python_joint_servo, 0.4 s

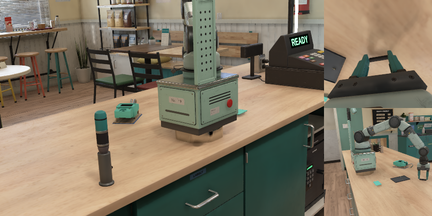R joints 45 67 0 76 0 37 87, 409 -436 32, 0 0 -100, 74 -68 0, 53. Camera -1038 1251 552, 68 -69 -26, -72 -69 -5
arm.servo_j([0.778, 1.161, -0.007, 1.334, 0.007, 0.643, 1.527])
arm.gripper.move(0.053)

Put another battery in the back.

arm.servo_j([0.710, 0.985, 0.015, 1.549, -0.025, 0.601, 1.461])
arm.gripper.move(0.048)
